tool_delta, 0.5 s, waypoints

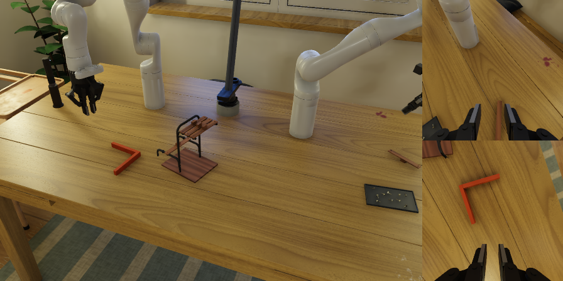R -420 613 1099, 0 100 -1, -72 -1 -70, 17. L 648 591 1050, -32 84 44, 80 -1 60, 34. Camera 814, 0 57 82, 100 1 0

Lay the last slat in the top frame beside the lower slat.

R500500500 L331534562499510503500
